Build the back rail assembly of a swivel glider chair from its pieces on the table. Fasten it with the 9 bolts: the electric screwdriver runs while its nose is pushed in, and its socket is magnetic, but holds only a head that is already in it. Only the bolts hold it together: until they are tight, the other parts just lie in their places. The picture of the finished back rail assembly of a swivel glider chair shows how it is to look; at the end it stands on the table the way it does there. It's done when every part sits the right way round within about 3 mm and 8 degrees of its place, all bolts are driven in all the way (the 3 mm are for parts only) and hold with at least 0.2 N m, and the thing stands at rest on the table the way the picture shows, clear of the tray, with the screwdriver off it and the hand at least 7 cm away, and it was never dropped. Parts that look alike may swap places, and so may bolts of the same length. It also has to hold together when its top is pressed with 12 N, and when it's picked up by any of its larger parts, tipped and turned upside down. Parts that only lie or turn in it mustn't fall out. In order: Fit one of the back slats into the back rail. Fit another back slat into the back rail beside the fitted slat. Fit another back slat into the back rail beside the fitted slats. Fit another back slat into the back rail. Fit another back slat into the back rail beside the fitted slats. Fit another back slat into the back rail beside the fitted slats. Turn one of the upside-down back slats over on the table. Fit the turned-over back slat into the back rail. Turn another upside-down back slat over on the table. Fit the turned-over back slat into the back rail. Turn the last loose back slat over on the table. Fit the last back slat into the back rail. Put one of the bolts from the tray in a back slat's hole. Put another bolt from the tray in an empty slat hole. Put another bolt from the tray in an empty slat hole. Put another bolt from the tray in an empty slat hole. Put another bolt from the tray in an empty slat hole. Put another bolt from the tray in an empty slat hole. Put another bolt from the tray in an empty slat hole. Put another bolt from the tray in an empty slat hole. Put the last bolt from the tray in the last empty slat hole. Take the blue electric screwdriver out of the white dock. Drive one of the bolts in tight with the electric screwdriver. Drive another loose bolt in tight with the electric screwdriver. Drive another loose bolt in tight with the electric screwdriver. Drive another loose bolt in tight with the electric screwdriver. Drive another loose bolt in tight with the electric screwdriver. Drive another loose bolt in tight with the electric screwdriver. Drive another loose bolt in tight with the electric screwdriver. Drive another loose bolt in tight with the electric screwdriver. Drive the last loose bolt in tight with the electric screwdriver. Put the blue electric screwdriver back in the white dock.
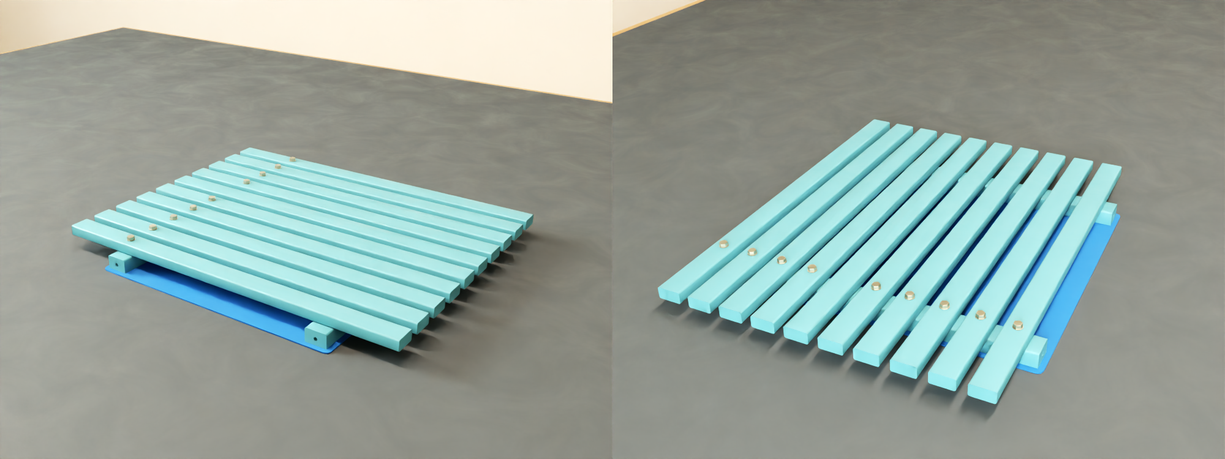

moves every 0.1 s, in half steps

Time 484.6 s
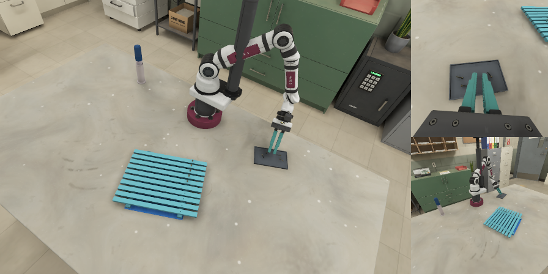C548 R593715425474570434407500536011

R496498499502492499500
R491496499504482499500
R487490498508468498500
R483486499512456498500
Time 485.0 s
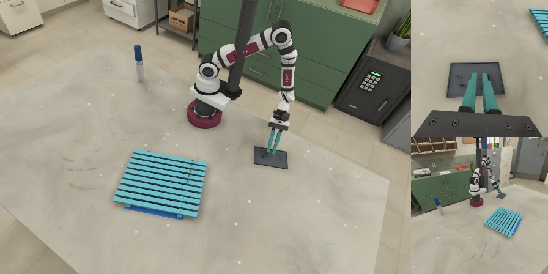C548 R592713424484573433403500523011

R477486501515448500500
R477486501513446500500
R478488503513450500500
R482490503511458503500
